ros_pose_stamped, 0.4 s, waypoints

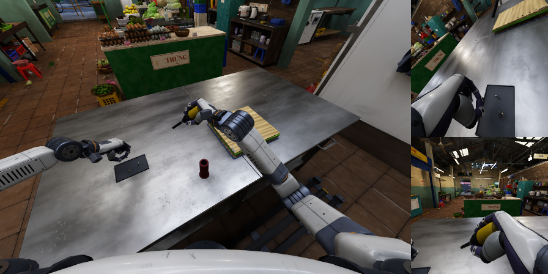R 549 67 253, 23 71 -66, 91 9 41, 27, tips 15 23 124, 23 65 125, 5 66 125, -10 43 56, -22 42 51. L 485 371 63, 1 -11 -99, -91 40 -6, 0, tips 18 -41 106, 19 -53 108, 7 -45 64, -10 -42 57, -22 -41 52. Base. Head 0 48. Camera 129 0 599, 67 0 -74, 0 -100 0
right_pose: {position: {x: 0.5485, y: 0.0668, z: 0.2525}, orientation: {x: -0.551, y: -0.727, z: -0.387, w: 0.135}}
right_gripper: {position: 0.0270}
right_thumb: {thumb_x: 0.0149, thumb_y: 0.0234, thumb_z: 0.1241}
right_index: {index_x: 0.0235, index_y: 0.0646, index_z: 0.1252}
right_middle: {middle_x: 0.0054, middle_y: 0.0660, middle_z: 0.1252}
right_ring: {ring_x: -0.0101, ring_y: 0.0435, ring_z: 0.0558}
right_little: {little_x: -0.0216, little_y: 0.0416, little_z: 0.0510}
left_pose: {position: {x: 0.4849, y: 0.3710, z: 0.0635}, orientation: {x: 0.543, y: -0.838, z: 0.051, w: 0.025}}
left_gripper: {position: 0.0000}
left_thumb: {thumb_x: 0.0175, thumb_y: -0.0411, thumb_z: 0.1059}
left_index: {index_x: 0.0189, index_y: -0.0534, index_z: 0.1077}
left_middle: {middle_x: 0.0067, middle_y: -0.0446, middle_z: 0.0644}
left_ring: {ring_x: -0.0098, ring_y: -0.0421, ring_z: 0.0572}
left_little: {little_x: -0.0215, little_y: -0.0413, little_z: 0.0520}
base: {forward: 0.0000, left: 0.0000, turn_left: 0.000}
head: {pan: 0.001, tilt: 0.837}

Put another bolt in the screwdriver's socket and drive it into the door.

right_pose: {position: {x: 0.5511, y: 0.0727, z: 0.2472}, orientation: {x: -0.551, y: -0.727, z: -0.387, w: 0.135}}
right_gripper: {position: 0.0117}
right_thumb: {thumb_x: 0.0185, thumb_y: 0.0534, thumb_z: 0.1140}
right_index: {index_x: 0.0217, index_y: 0.0534, index_z: 0.1216}
right_middle: {middle_x: 0.0061, middle_y: 0.0545, middle_z: 0.1205}
right_ring: {ring_x: -0.0102, ring_y: 0.0436, ring_z: 0.0556}
right_little: {little_x: -0.0209, little_y: 0.0408, little_z: 0.0518}
left_pose: {position: {x: 0.5140, y: 0.3187, z: 0.0807}, orientation: {x: 0.544, y: -0.822, z: 0.109, w: 0.130}}
left_thumb: {thumb_x: 0.0179, thumb_y: -0.0450, thumb_z: 0.1039}
left_index: {index_x: 0.0199, index_y: -0.0496, index_z: 0.1058}
left_middle: {middle_x: 0.0067, middle_y: -0.0447, middle_z: 0.0644}
left_ring: {ring_x: -0.0099, ring_y: -0.0422, ring_z: 0.0569}
left_little: {little_x: -0.0211, little_y: -0.0408, little_z: 0.0522}
base: {forward: 0.0001, left: -0.0001, turn_left: 0.000}
